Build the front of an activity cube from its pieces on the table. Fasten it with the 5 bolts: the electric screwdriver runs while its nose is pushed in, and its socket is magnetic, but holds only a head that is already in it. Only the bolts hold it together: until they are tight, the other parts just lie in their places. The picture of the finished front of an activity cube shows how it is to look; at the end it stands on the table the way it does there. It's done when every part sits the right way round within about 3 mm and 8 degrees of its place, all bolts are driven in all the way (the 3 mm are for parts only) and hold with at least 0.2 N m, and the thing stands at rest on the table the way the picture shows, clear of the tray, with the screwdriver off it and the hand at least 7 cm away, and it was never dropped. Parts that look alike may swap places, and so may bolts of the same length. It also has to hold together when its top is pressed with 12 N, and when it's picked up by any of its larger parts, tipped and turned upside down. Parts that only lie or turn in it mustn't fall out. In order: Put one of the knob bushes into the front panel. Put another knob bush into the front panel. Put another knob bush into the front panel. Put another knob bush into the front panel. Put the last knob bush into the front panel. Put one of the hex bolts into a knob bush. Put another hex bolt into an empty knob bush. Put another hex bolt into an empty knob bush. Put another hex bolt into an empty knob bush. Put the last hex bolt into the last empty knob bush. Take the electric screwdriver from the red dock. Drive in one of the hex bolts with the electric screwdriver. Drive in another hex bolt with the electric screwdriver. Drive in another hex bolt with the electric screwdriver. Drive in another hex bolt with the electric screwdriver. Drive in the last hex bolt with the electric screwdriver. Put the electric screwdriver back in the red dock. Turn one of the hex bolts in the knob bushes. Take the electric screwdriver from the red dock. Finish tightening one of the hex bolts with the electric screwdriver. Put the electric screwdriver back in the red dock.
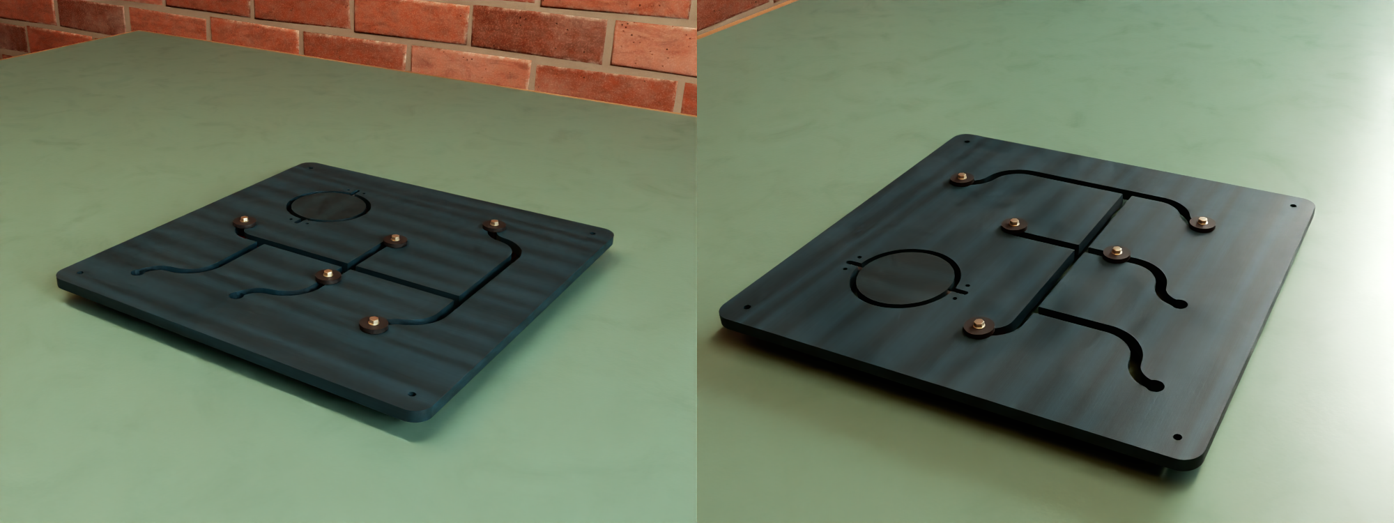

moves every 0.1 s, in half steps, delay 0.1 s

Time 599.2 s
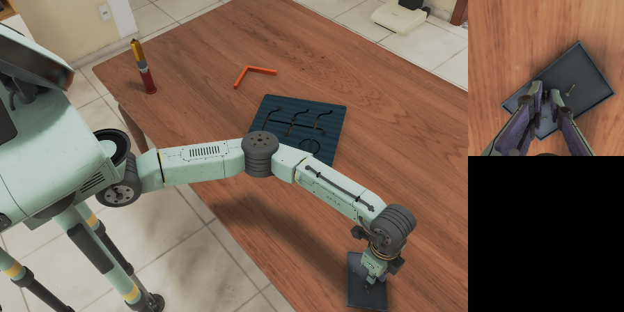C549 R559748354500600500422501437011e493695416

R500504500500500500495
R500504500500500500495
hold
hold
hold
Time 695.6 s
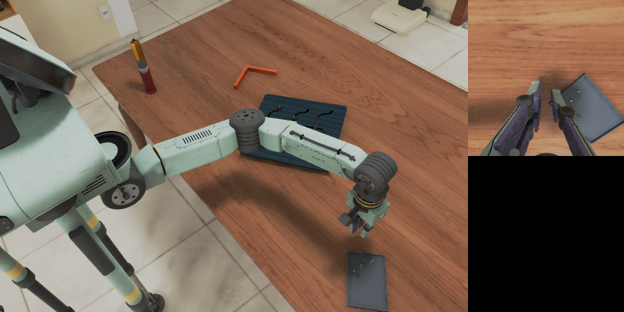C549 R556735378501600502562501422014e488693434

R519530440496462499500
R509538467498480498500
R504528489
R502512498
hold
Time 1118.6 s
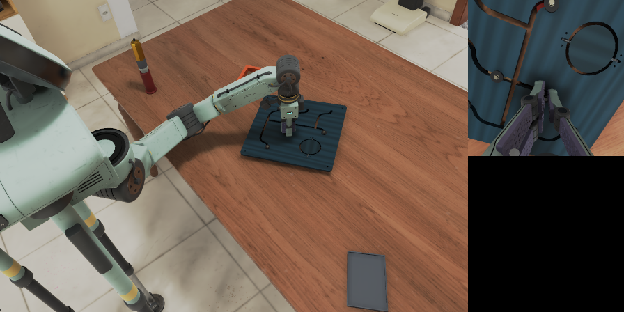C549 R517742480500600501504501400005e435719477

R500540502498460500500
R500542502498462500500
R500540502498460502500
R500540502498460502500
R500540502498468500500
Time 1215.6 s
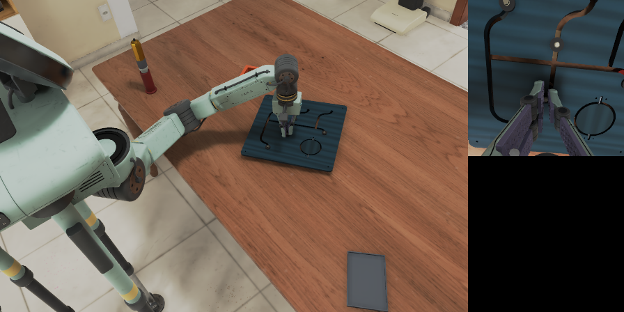C549 R516742481501600500597499477005e432716478

hold
hold
hold
hold
hold
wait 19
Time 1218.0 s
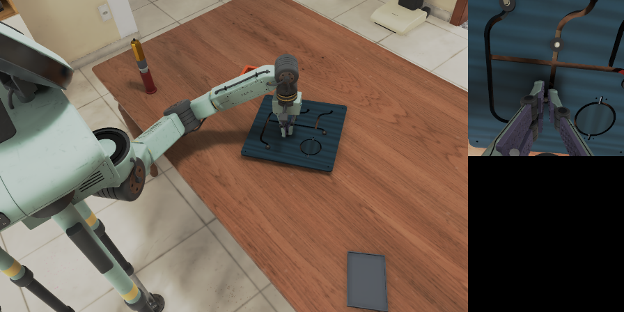C549 R516742481500600500597500477005e432716479

hold
hold
hold
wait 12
R498502502500500502520
R498500500e497492505
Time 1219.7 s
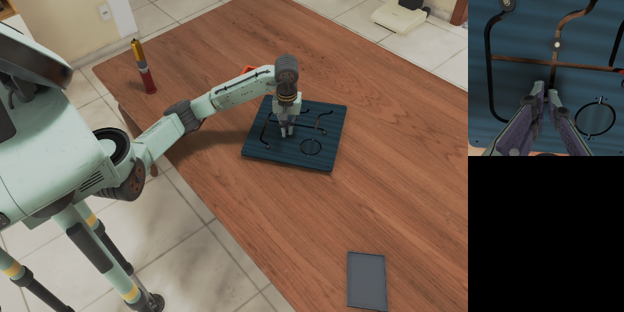C549 R516742481500600500597500477007e433716479

R498500500500500500500
R500502500
hold
hold
hold
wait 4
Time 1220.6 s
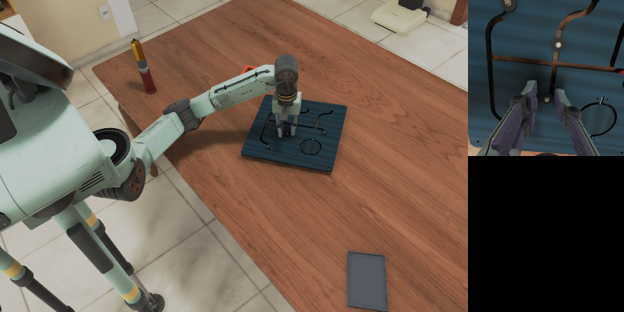C549 R516742481500600500597500477026e432715479

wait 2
R500500500500500500505
R500496500e497486505
R502492500
R502488500500500500496e496476509
R502488498
R500490500e497482507
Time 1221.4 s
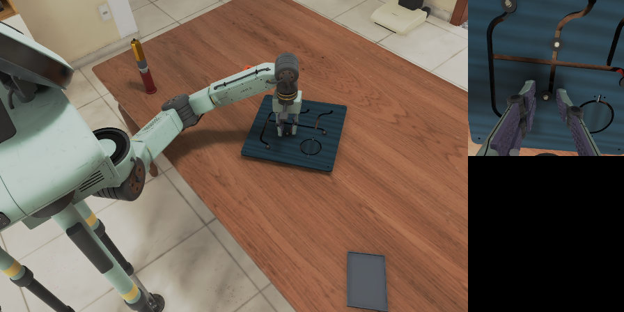C549 R516740481500600500597500477027e431711481

hold
hold
hold
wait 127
R500492500
R500480498e499478506
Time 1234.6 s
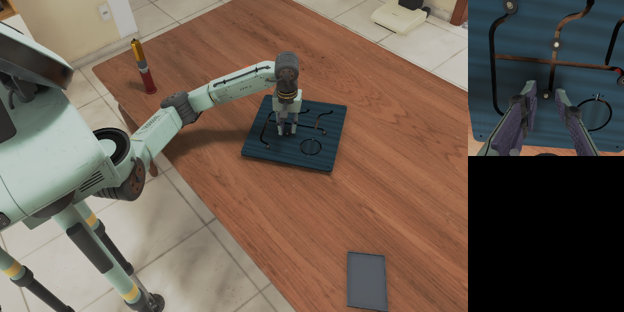C549 R516740481500600500597500477028e431710481

R498466500e496458511
R495454505500502500500e491444514
R483440514500508500500e476426520
R465428526498514500524e456404524
R443434540498522500500e434400523
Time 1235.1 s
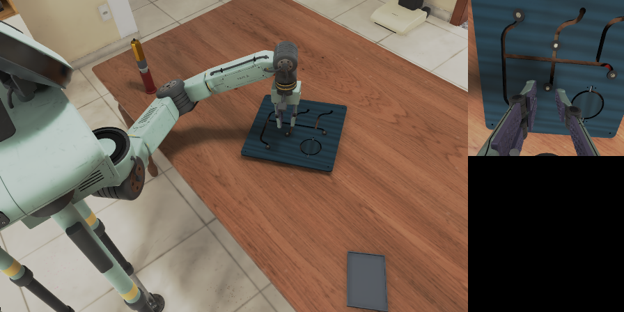C549 R514730482500600500597500474028e429698484

R427452549498530500500e418410517
R420470553496534501500e410418508
R416480556497534503500e412422500
R415482558497534503500e421448495
R417478558498536500500
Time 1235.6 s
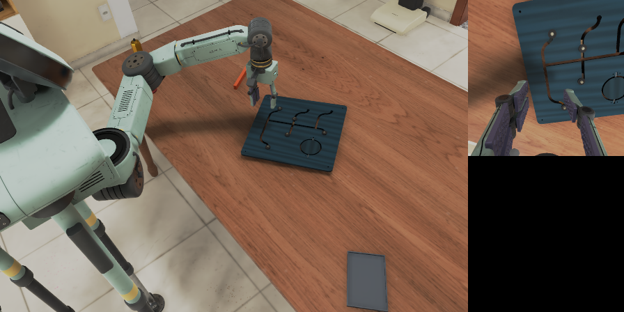C549 R496718495499600499587500450052e408674488

R415482558498536502500e430472491
R413482559498536502500e434464488
R415480558498534502500
R413482559498534502500e445472484
R415482558499536504500e450466481
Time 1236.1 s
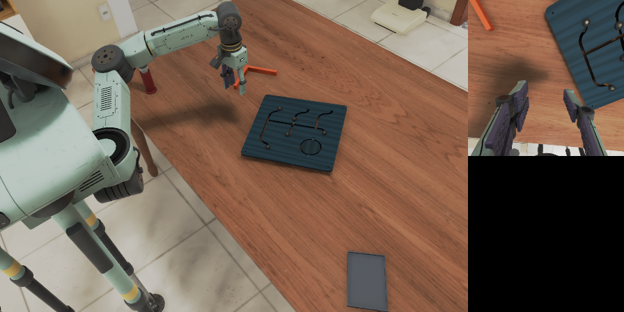C549 R473713510497600498566500425052e390668486

R415476558499536504500
R415476558498534502500e460494489
R417480558498534502500
R417478558501536504500
R415478560501536504500e473492488
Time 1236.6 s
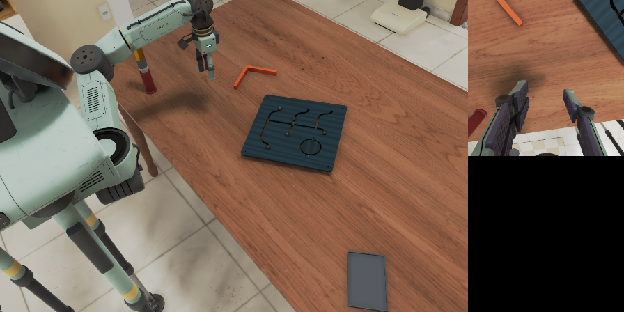C549 R450707526494600497539500408052e378663482

R417478558500534502500
R416480556500534502500
R414482556501536504500e482492492
R416482556501536504500
R418484556501534504500
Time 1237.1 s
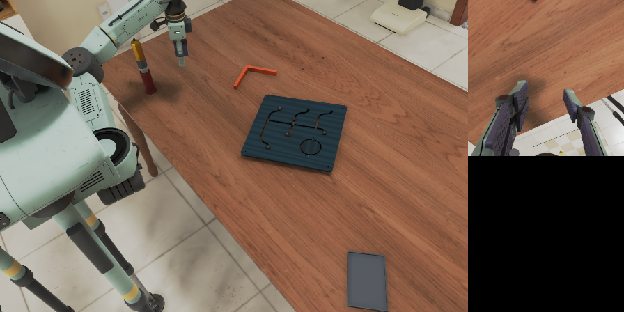C549 R428702541492600499507500400052e371662479

R414488554501532504500
R407494550501526504500e486494491
R407498542502520502500
R422500528502512502500
R440504518
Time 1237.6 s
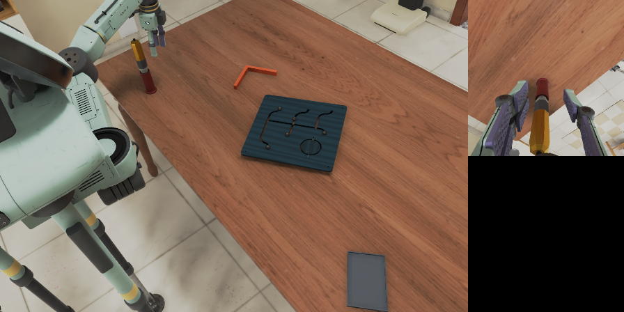C549 R404699555490600502481500402052e368661477

R469504509
R489502505
hold
R500500500500502500500
hold
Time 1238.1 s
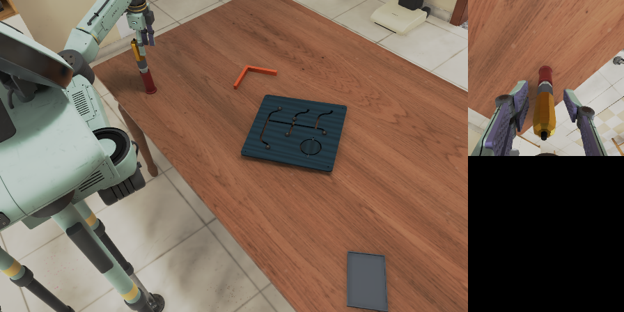C549 R396699557490599502479500402052e366662476

R500500500500500500500
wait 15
R498502500
R490510502
R481520504
R473528506
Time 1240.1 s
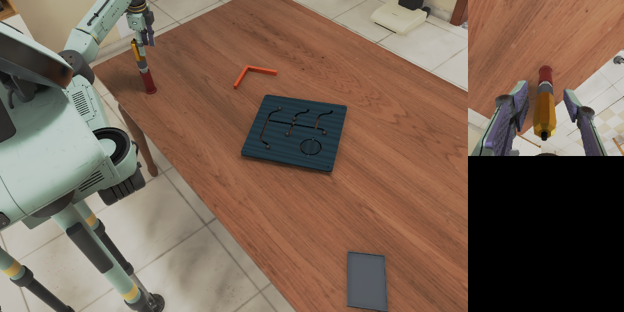C549 R395700558490599502478500402052e365662476

R471530509
R475528508
R477526505
R481522504
R486516503
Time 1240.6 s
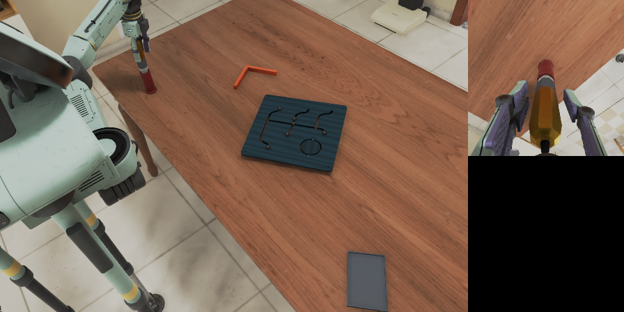C549 R388708559490599502478500402052e362667476

R492510502
R498504500500500500460
R500500500500500500460
R500498500500500500460
R500498500500500500460
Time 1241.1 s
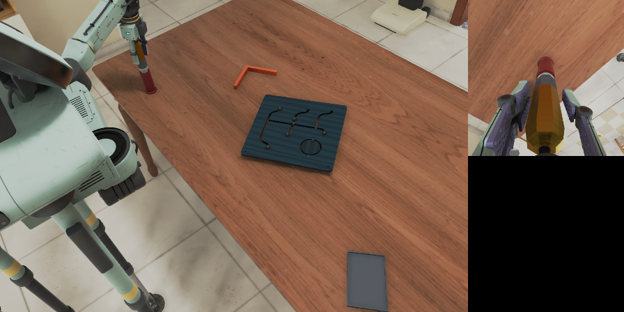C549 R386710560490599502478500402039e361668476

R500500500500500500465
hold
R500500500
hold
hold
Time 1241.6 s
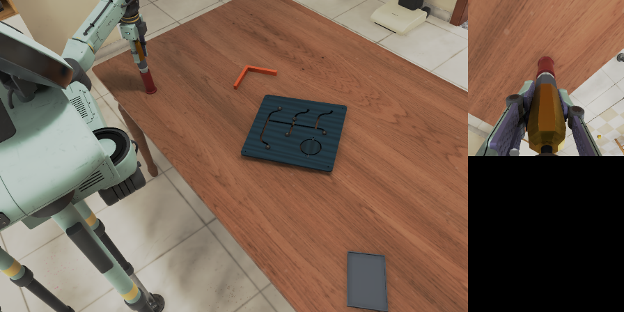C549 R386710560490599502478500402033e361668476

hold
hold
hold
hold
Re525608527
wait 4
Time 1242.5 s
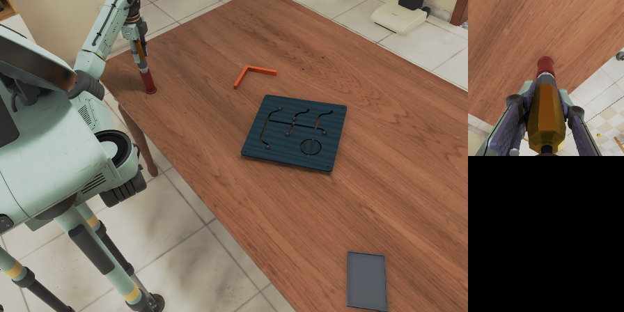C549 R386710560489599502478500402033e365682479

hold
hold
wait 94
R500494500
R500484500
R500466500e504464499
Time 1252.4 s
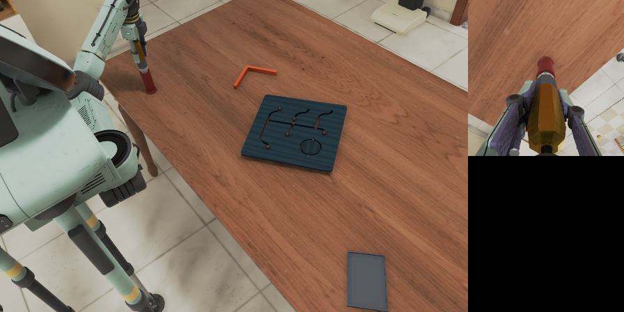C549 R386710560490599502478500402033e365681479

R500444500e507440496
R500428500e511426493
R500424500e519424494
R500428500e523428493
R500438500
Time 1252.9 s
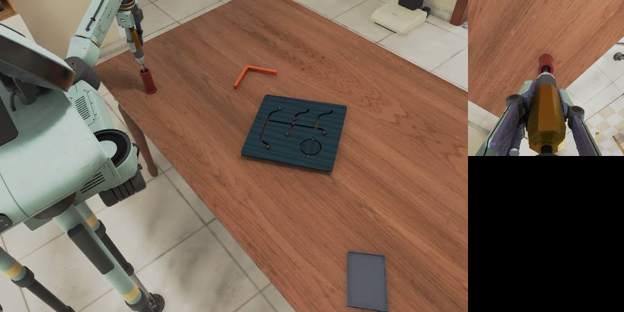C549 R386696560490599502478500402033e367667478

R511448493
R530466479e503480493
R554476465
R570490455e484482485
R581498449
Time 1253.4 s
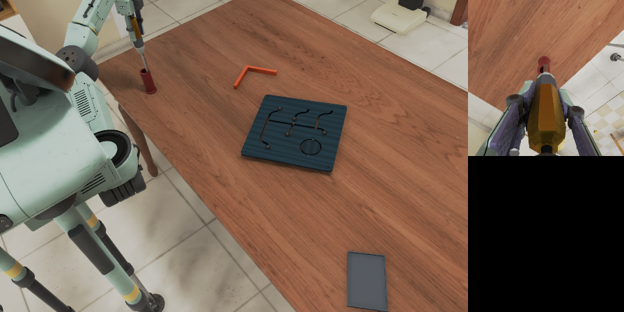C549 R392685556490599503478500402033e369659476

R584500444e490492492
R586500444e500484492
R586498446e508472490
R586496444
R586496444e515488503
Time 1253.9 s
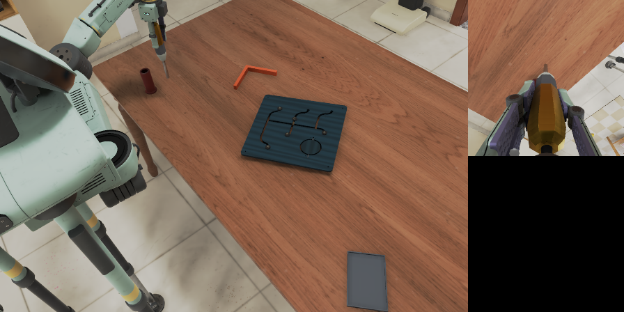C549 R417685540489599503478500402033e368653474

R586500444
R586500446e529492510
R590502447
R591502449e542492513
R591502449
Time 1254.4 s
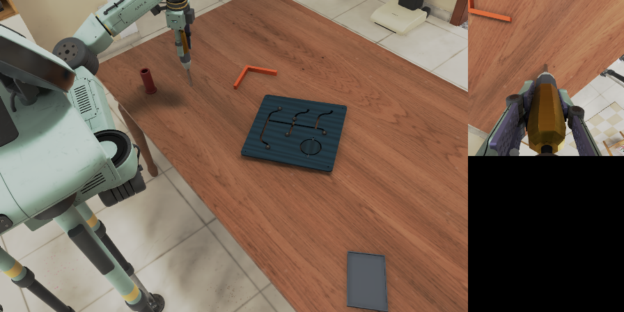C549 R438685527489599503478500402033e374652475

R590500447e550492511
R588500447
R586498447e553490508
R585498448
R586500446e561490507
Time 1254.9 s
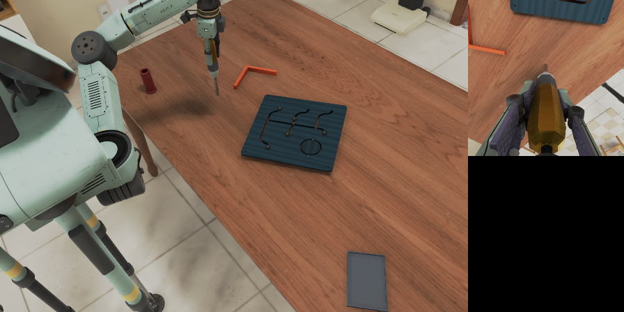C549 R461686513489599502478500402033e387650479

R586502447
R586500447
R586500447
R586500446
R586500447
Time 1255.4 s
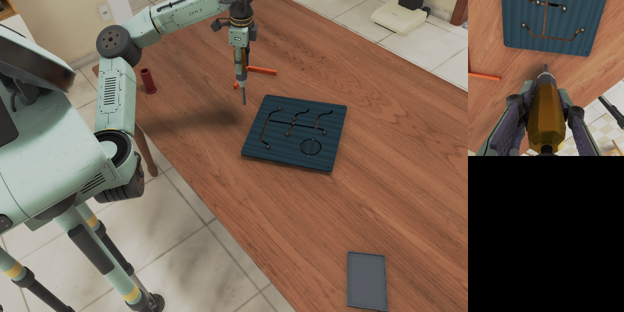C549 R487687498489599502478500402033e409649480

R585502450
R582506453e571500488
R573516453
R564526457
R555542463
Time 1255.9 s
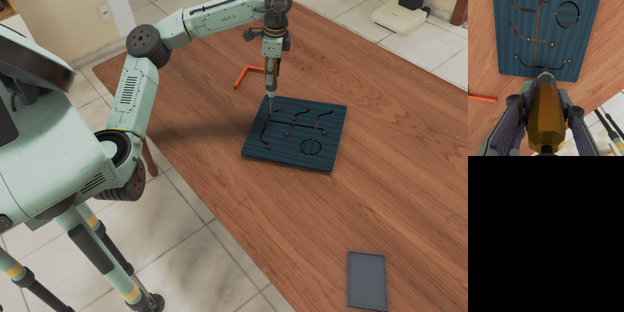C549 R508690484489599502478500402033e428651478

R539548475e530520497
R521546485
R509536494
R502518498
hold
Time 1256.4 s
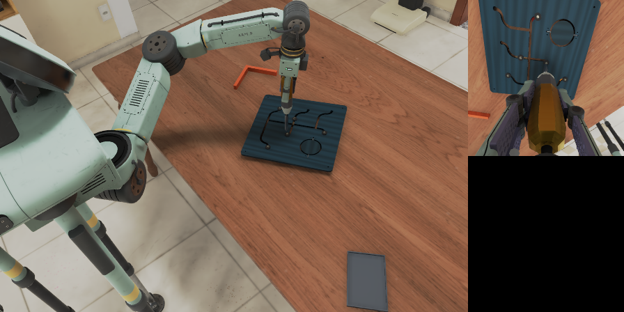C549 R516701480489599502478500402033e433656478

hold
hold
hold
hold
R500496500
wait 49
R500498500
R502502500
R502506498
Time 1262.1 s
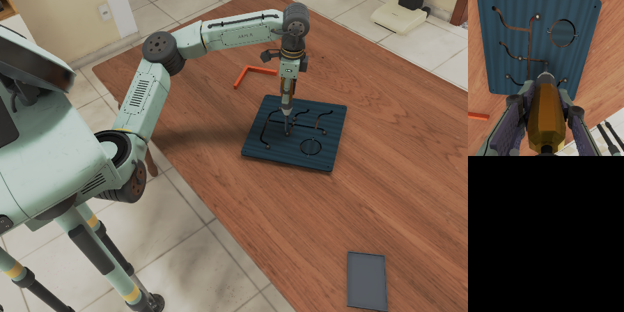C549 R515702480490599502478500402033e433656478

R502506498
R502504498
R500502498
R500502500
hold
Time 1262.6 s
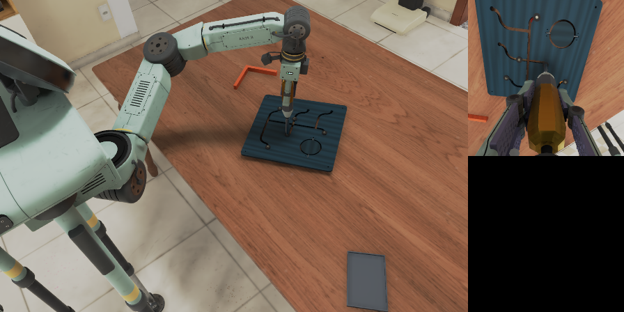C549 R516704479490599502478500402033e433657478

R500500500
hold
R500502500
hold
hold
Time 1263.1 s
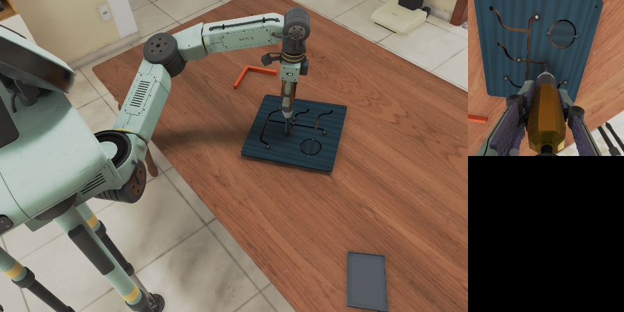C549 R516705479490599502478500402033e433658479

hold
hold
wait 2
Re528612522
hold
hold
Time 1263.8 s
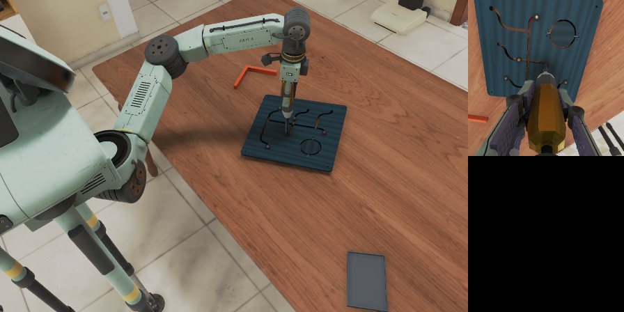C549 R516704479490599503477501403032e435665480

hold
hold
hold
hold
hold
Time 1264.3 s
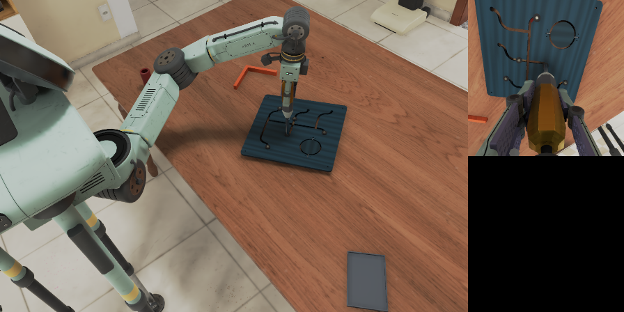C549 R516704479490599502478500402033e436672482

hold
hold
hold
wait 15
R498502500
R496500501
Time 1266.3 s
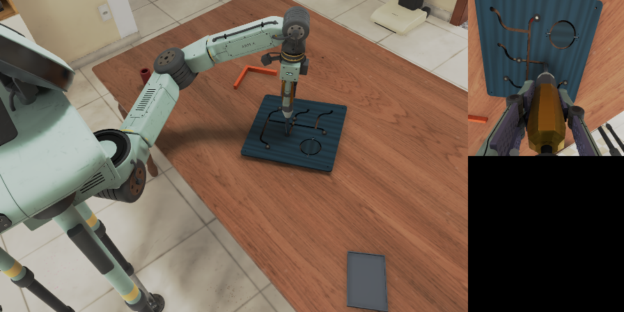C549 R516704479490599502478500402033e436672482

hold
R498500500
hold
hold
hold
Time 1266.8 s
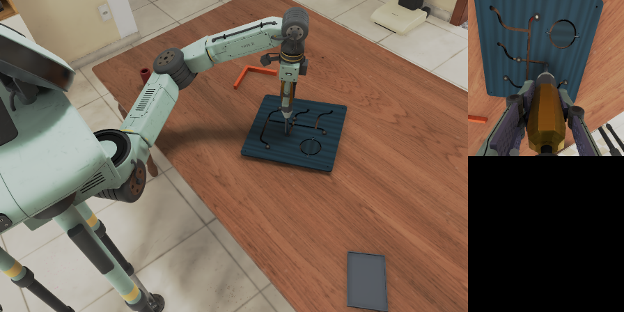C549 R515704479490600502478500402033e436672482

hold
hold
hold
Re506514499
hold
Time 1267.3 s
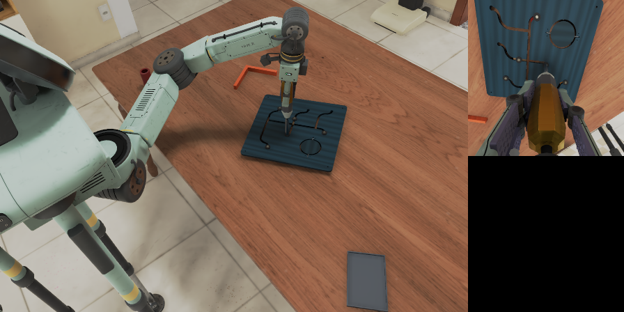C549 R515704479490599502478500402033e436673482

R500498500
hold
hold
hold
hold
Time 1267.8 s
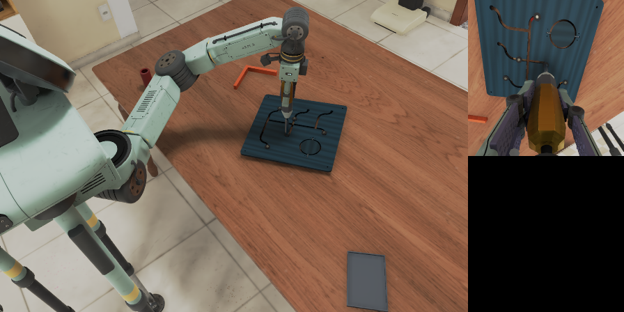C549 R515704480490599502478500402033e436674482

hold
hold
hold
hold
hold
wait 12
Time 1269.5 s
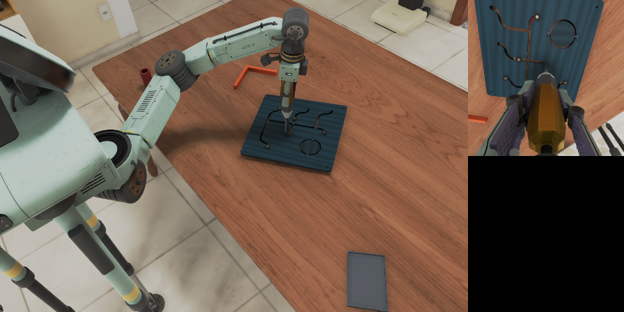C549 R515704480490599502478500402033e436674482

hold
hold
R500500498
R500504498
R500508500
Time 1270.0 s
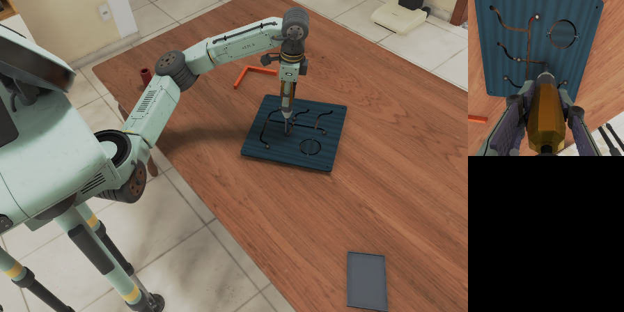C549 R516704479490599502478500402033e436674482

hold
R498508500
R498508500
R500508500
R500508500
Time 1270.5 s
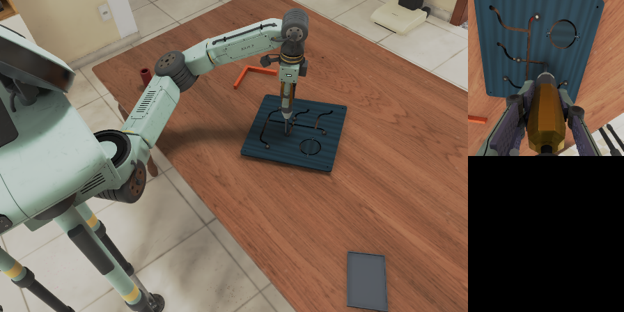C549 R515705479491600503478500402033e436675482

R500510500
hold
hold
R500510500
hold
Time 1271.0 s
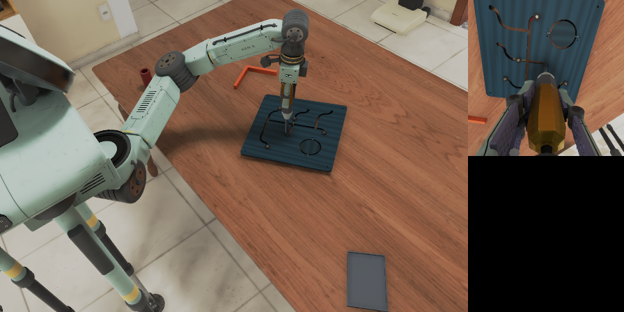C549 R515706479490599503478500402033e436675482

hold
hold
R498510500
hold
R500510502
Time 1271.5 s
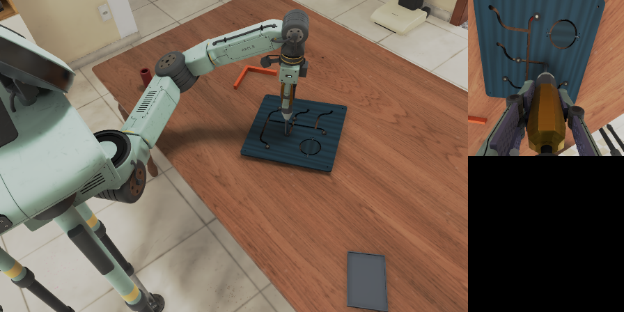C549 R515706479490599503478501402033e436675482

R500510502
hold
hold
R500512500
hold
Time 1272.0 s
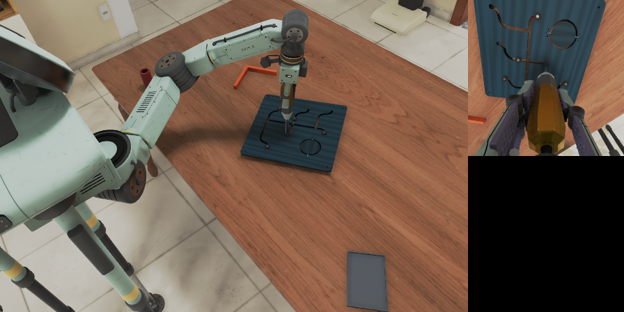C549 R515706479490600502479500402033e436675482

hold
hold
R500510500
hold
hold
hold
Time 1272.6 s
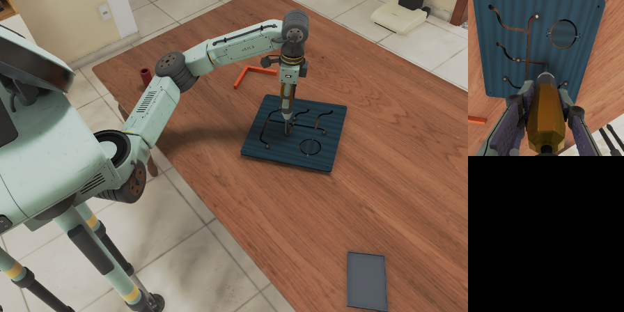C549 R515706479490599503478501402033e436675482

R500512500
hold
hold
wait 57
R500506502
R500498502
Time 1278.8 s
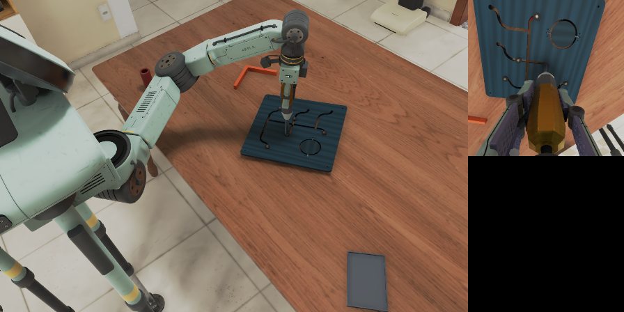C549 R515706479490599503478501402033e436675482

R491494506497500497500e477486505
R480498513491500488500e444484517
R468502520487500478500e419494523
R463506525484500475500e406502521
R463508525484500475500e407508517
